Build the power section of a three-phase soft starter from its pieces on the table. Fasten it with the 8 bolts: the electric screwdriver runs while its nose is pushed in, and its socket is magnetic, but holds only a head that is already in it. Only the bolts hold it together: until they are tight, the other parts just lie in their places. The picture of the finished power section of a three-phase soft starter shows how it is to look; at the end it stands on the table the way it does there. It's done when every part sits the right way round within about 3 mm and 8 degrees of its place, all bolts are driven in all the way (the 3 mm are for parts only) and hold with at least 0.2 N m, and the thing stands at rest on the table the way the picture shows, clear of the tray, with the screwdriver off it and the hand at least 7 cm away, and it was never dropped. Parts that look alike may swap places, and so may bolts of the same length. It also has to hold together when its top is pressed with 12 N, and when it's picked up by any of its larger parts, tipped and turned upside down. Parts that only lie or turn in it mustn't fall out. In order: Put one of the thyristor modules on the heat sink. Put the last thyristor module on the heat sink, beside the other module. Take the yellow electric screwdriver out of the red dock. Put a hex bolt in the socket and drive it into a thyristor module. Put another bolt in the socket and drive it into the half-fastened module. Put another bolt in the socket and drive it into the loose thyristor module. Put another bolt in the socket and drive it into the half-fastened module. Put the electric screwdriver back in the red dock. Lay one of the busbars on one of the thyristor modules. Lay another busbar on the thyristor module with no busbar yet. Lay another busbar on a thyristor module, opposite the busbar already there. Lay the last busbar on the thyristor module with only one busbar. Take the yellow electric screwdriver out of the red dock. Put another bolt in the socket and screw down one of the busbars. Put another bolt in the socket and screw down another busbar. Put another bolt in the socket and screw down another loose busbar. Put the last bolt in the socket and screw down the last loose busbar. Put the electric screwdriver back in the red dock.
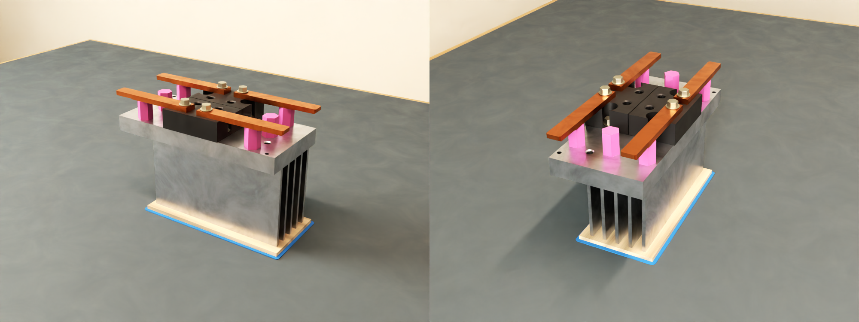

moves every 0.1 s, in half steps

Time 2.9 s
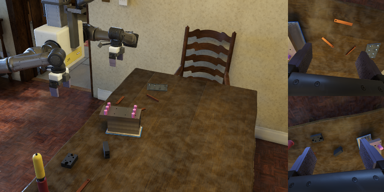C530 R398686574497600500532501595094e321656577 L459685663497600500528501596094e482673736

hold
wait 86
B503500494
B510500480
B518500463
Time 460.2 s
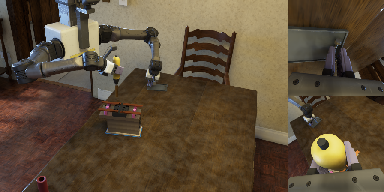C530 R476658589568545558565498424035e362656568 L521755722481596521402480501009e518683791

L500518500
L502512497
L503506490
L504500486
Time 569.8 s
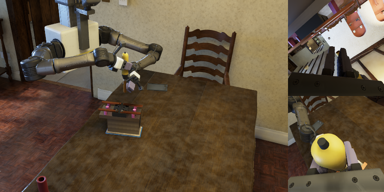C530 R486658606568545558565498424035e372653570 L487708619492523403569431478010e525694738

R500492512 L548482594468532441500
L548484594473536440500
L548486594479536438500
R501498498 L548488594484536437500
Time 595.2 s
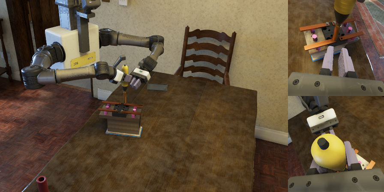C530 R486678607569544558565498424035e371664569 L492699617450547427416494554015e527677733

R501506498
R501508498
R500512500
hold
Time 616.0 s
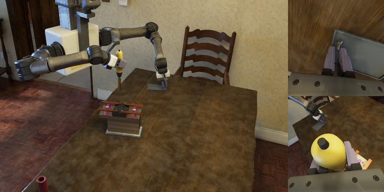C530 R478658608568544558565498424035e365654570 L550754719523597498403523497010e518674794

L500520500
L500518500
L500514500
L496506500
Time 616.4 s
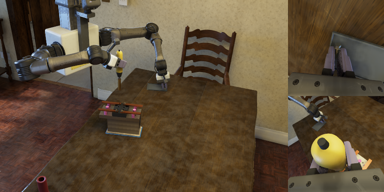C530 R478657608568544558565498424035e365654570 L550757719523597498403523498010e519675793

L492500498
L489500498
L491502499498500503500
L494502499498500511500
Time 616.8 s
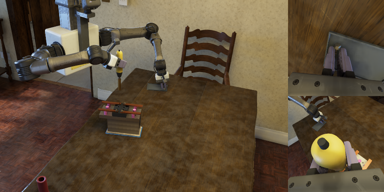C530 R478657608568544558565498424035e365654570 L548757719522598497402522497010e519676793

L497504498500500519500
L499504497502502524500
L500502496501502526500
L500502496501500522500
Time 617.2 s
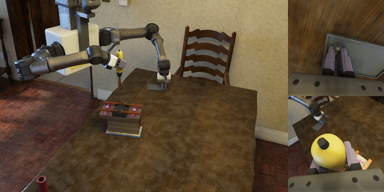C530 R478658608568544558565498424035e365654570 L548758719505600498400505498010e520675791

L499502497501500514500
hold
hold
hold
L500498500500500500490
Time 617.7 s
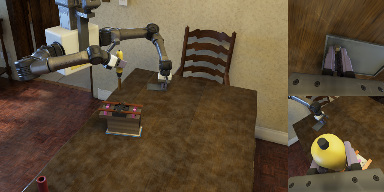C530 R478657608568544558565498424035e365654570 L548758718500600498400500498010e520676790

hold
hold
hold
hold
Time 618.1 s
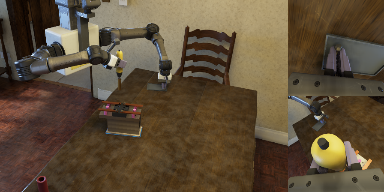C530 R478658608568544558565498424035e365654570 L547758718500600498400500498005e520676790

hold
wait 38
L501486498
L499468497
L490452482495502501500
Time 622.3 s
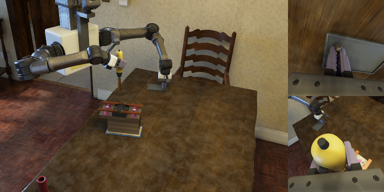C530 R478658608568544558565498424035e365654570 L547756718500600498400500498005e520675791

L477446461488504504500e499480502
L463450434479508508500
L451458415473510510500
L449472418473510510500
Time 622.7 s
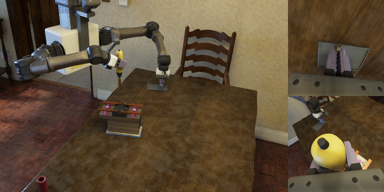C530 R478658608568544558565498424035e365653570 L540745706496599485400496503005e520672789

L456476429476508509500
L459478431476508509500e509496477
L459476429476508509500
L458474430476508509500
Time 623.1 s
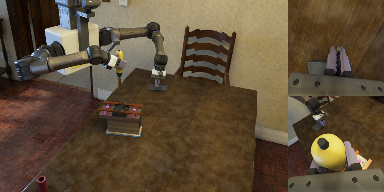C530 R478658608568545558565498424035e365654570 L531740691488595469401491510005e522672785

L459476436477508507500
L461476437477508507500
L459474431477508507500e511498467
L460474430477508507500
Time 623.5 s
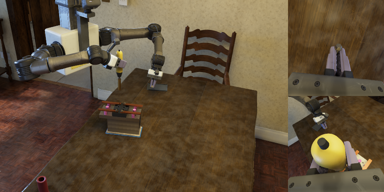C530 R478658608568544558565498424035e365653570 L523734678481588456402488518005e524672779

L461474432477508507500
L460476434477508507500
L458474433476510509500
L459472431476510509500
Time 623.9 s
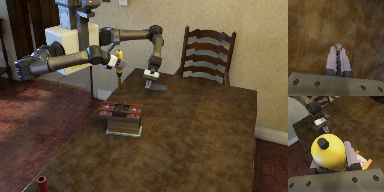C530 R478658608568544558565498424035e365653570 L515729666475580445404487524005e526673771

L462474435479508508500e507506460
L462476435477508507500
L458474433477508507500
L457474432477508507500
